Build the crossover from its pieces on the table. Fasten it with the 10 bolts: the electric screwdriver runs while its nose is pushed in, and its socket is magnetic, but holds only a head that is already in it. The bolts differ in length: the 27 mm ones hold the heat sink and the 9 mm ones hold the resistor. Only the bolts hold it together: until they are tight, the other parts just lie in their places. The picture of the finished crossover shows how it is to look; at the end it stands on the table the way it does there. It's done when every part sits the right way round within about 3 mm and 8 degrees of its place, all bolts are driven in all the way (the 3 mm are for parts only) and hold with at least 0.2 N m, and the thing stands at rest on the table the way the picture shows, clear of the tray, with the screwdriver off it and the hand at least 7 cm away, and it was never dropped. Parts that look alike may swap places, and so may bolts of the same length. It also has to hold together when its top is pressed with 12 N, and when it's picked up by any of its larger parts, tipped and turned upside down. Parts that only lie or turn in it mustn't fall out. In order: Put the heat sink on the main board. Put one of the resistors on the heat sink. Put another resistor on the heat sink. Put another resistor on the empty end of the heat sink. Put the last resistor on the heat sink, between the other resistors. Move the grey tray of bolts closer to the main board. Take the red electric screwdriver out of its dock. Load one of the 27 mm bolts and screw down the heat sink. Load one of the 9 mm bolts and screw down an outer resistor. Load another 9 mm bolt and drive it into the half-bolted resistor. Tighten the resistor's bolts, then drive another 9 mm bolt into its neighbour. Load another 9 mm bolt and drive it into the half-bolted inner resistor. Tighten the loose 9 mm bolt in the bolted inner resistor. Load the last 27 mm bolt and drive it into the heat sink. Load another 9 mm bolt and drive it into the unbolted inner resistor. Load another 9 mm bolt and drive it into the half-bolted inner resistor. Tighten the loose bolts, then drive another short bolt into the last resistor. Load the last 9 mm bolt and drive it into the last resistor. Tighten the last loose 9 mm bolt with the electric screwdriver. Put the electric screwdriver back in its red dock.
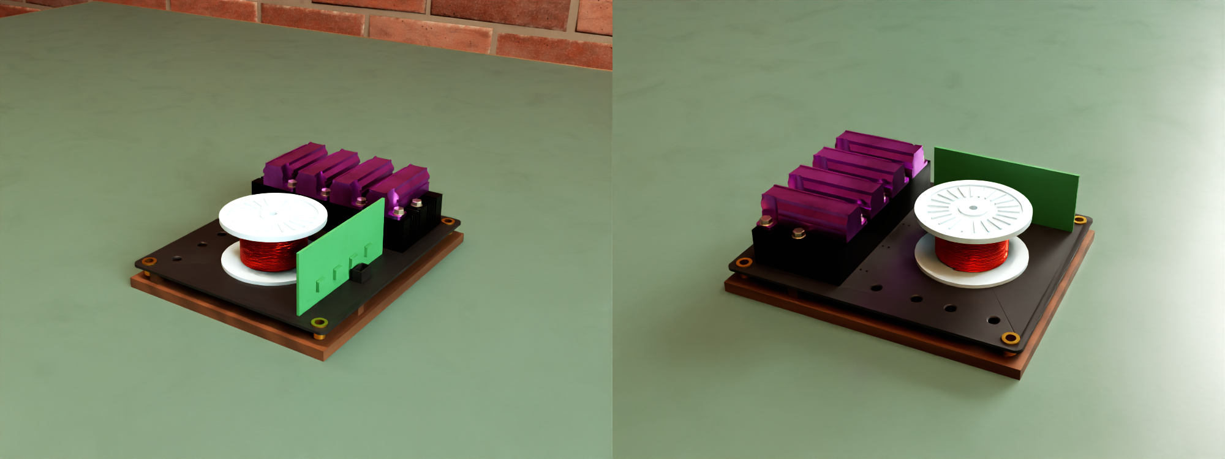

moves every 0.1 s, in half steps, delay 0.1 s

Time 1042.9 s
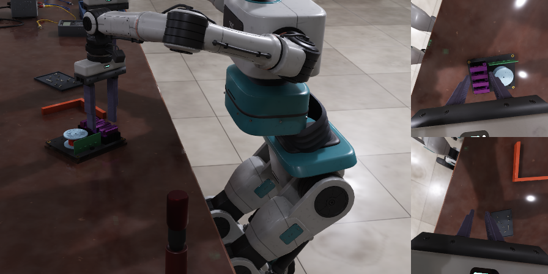C525 R429663750499600506412502452032e480609803 L437674647500600503434502425058e490599594

L500462500
L500476500
L500488500
hold
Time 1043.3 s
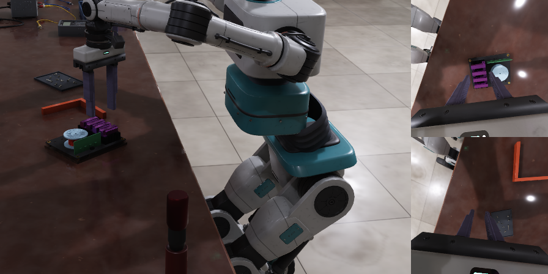C525 R429663750499600506412502452032e480609803 L437666646500600503434502425058e492594594

hold
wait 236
R498500499500500500540 L501500498
R493502501500500500540 L504498493
R483506502500498500540 L508496482500498500500
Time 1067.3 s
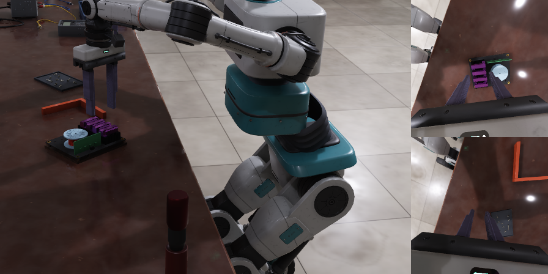C525 R429663750499600506412502452032e480609803 L437666646500600503433502425058e492594594

R466510504500494500540 L516492463500496500500
R449510506500492500540 L524488445500494500500
R430510507500488500540 L532486429500490500500
R416510507500482500540 L538486418500488500500
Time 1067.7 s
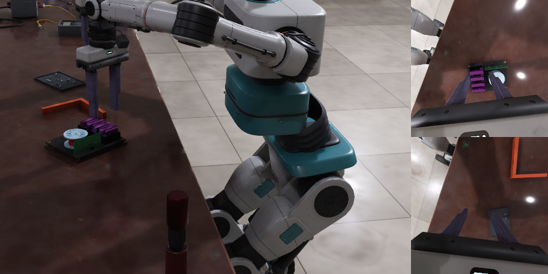C525 R422664751500600505414502449072e477609800 L440664639499600503436502423058e496594587

R409510507499478502527 L540482410500484500500
R409514507501474503500 L539480408500480500500e566496443
R415526506501474503500 L539480409501478498500
R426536505501476503500 L539482409499478497500
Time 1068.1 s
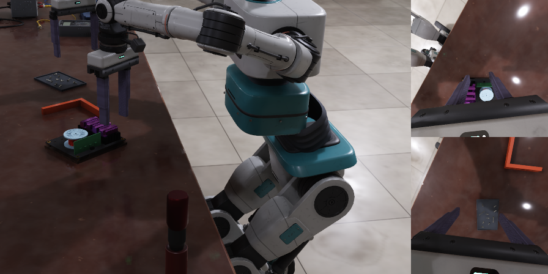C525 R401668753500600505425503434118e465611784 L450660617498600504447502415058e514593570

R451544505501484503500 L537482408498476499500
R477548504501492503500 L538482407498474499500
R490538501501496503500 L537482408499474497500e561510468
R497522501 L538484411499476497500
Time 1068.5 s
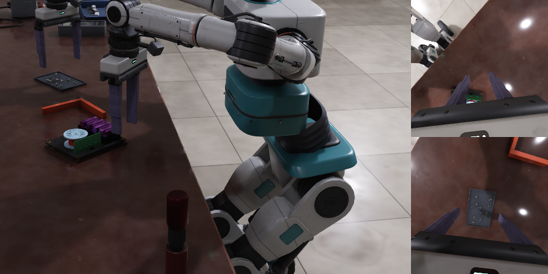C525 R392677754499600505432503426118e461615778 L459656596498600503465502407058e528596561

R500510500 L538482411498476499500
L539482409498476499500
L541484409500478500500
L542484407498480499500
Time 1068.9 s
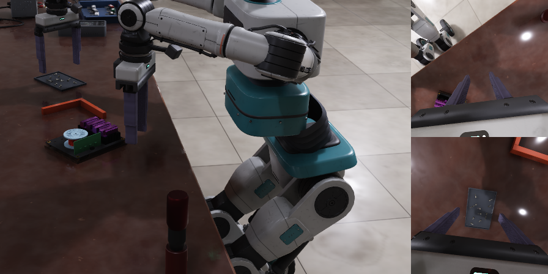C525 R392679754498600505433502426118e461615779 L467652576498600503482503402058e541602555

L539482408498482499500e543514487
L536484415498486499500
L531486428498490499500
L524488445498494499500
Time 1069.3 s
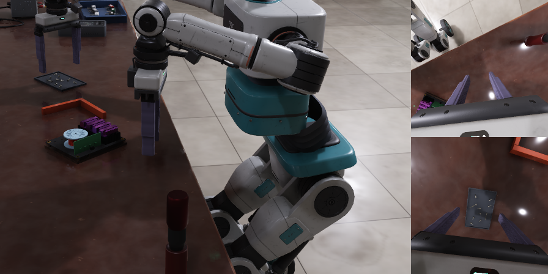C525 R392679754498600505433502426118e461615779 L475648558497600503494503400058e548604553

L516490463
L510496478
L506498489
hold
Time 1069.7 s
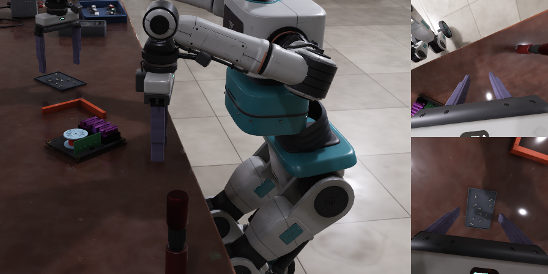C525 R392679754498600505433502426118e461615779 L479647549497600503496503400058e551606552

hold
hold
hold
hold
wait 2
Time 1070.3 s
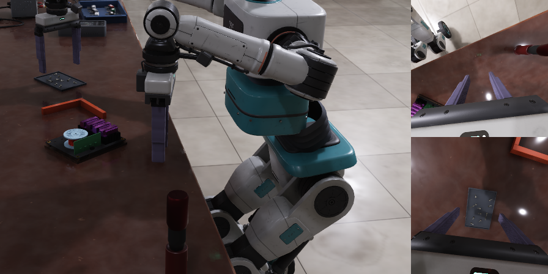C525 R392679754498600505433502426118e461615779 L479646549497600502496502400058e551606552

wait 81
R500502500
R497506501
R497512501
R497520501
R499528502
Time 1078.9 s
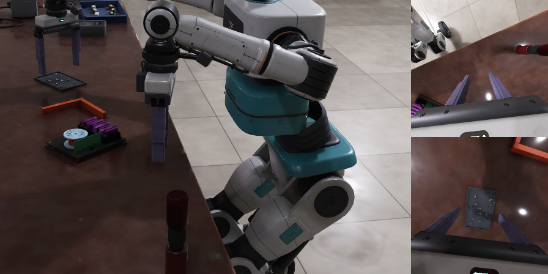C525 R392682754498600505433502426118e461616779 L479646549497600502496502400058e551606552

R499534502
R499534502
R500530500
R500522500
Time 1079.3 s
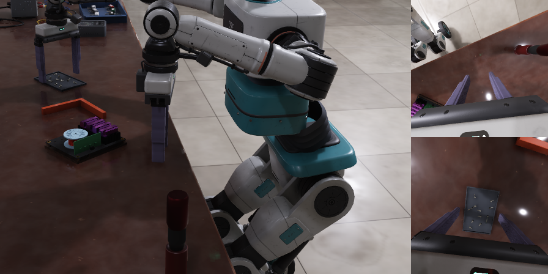C525 R391688754498600505433503426118e461619779 L479646549497600502496502400058e551606552

R498514499
R498508499
hold
hold
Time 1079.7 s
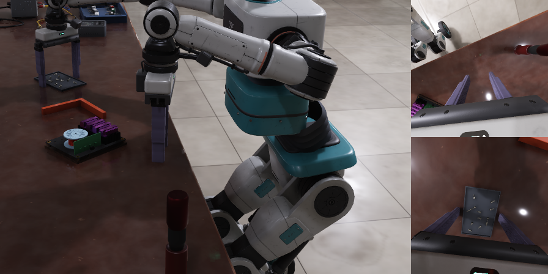C525 R391691754498600505433502426118e461620778 L479646549497600502496502400058e551606552

R500500500500500500466
hold
hold
hold
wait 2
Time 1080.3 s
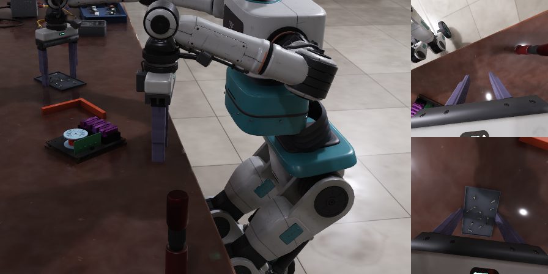C525 R391691754498600505433502426096e461620779 L479646549497600502496502400058e551606552

hold
hold
hold
hold
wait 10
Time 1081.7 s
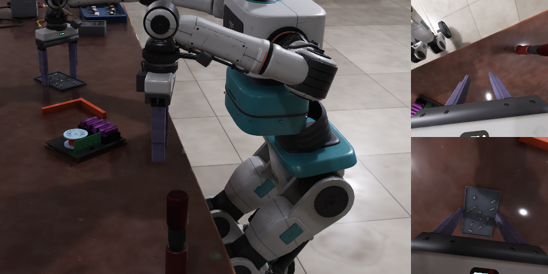C525 R391691754498600505433502426096e461620779 L479646549497600502496502400058e551606552

R501498498
R501494498
R500488500
R503482499
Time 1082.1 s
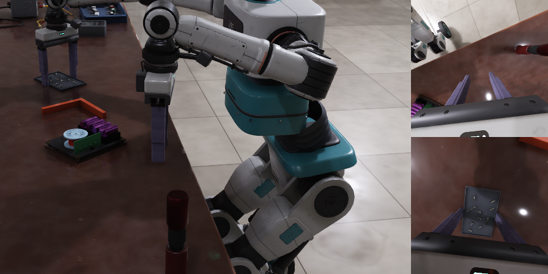C525 R391691754498600505433502426096e461620779 L479646549498600502496502400058e551606552

R505476498
R514470496
R523472495
R534480492
